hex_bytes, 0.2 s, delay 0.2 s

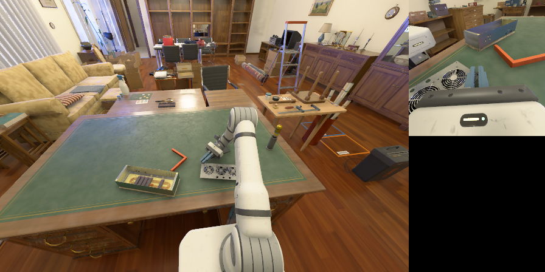R -8 664 521, -73 29 -62, -65 -1 76, 6. Base. Camera 709, 0 66 75, 100 0 0

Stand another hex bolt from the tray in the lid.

7E8802805800800800F2C800800800
